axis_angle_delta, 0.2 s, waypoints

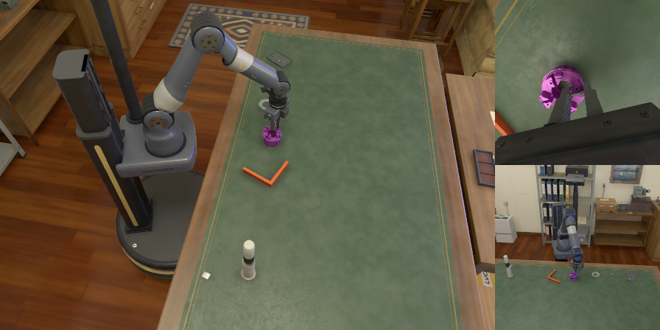R 507 21 68, 0 0 -100, 70 72 0, 22. Base. Camera 256 -999 1205, 8 59 -80, 99 -13 0

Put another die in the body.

position: -0.1 0.0 -0.6; rotation: 0.56 0.83 0.04 0.5; gripper: 0.0
base: 0.0 0.0 0.0
